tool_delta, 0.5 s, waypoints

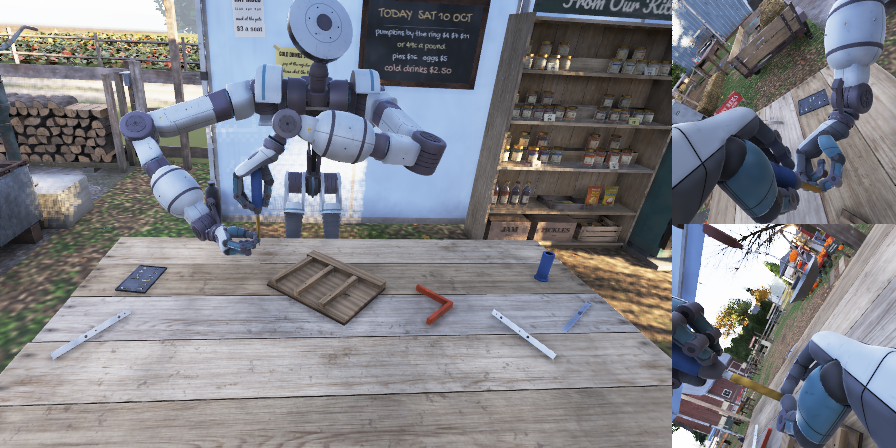R -208 589 1090, 99 -8 -9, -8 12 -99, 0, tips 22 49 133, 28 66 136, 9 55 82. L -218 459 1087, 12 99 -10, 95 -9 30, 22, tips 22 -30 153, 34 -73 154, 10 -71 154. Base. Camera 750, 2 43 90, 100 -5 0

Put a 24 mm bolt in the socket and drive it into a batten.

R501500501500500500500t503502499i500498499m500499505 L500500502501500500485t502473492i498513495m499511495
